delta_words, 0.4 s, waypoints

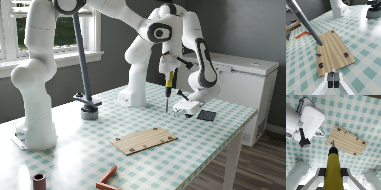R 145 328 1296, 0 100 0, -44 1 -90, 29. L 203 538 1343, -79 43 -43, -33 29 90, 2. Camera 635, 2 31 95, 100 -5 0

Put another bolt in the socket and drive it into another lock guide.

R up 1 close 29 L left 29 up 3 near 24 tipaway 8 ccw 5 tipleft 13 close 2
